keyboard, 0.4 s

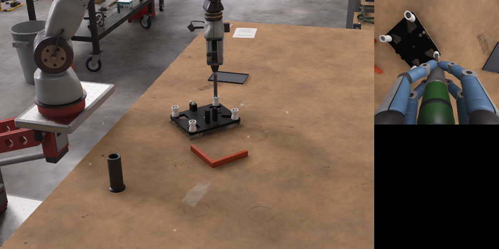R 71 732 1867, 2 100 -2, 8 2 100, 2, tips 21 -6 144, 18 11 146, -18 6 145, -18 -6 145. Base. Camera 928, -2 46 89, 100 4 0

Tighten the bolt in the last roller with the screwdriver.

> f3 w1 x2
